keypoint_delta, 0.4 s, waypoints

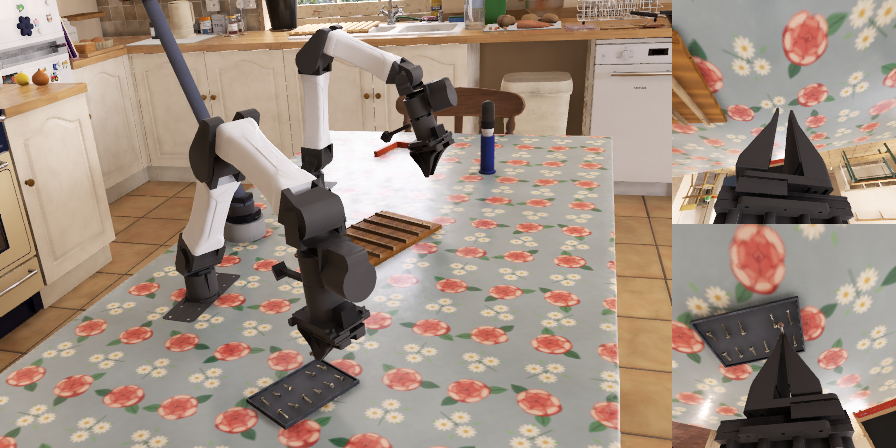R -72 585 902, 8 100 1, 73 -7 68, 2. L 193 546 1634, 29 95 -14, 75 -14 64, 14. Camera 1389, -3 38 92, 100 7 0

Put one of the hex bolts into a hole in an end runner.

R562489597539487576532477567 L477524389555457447558469466
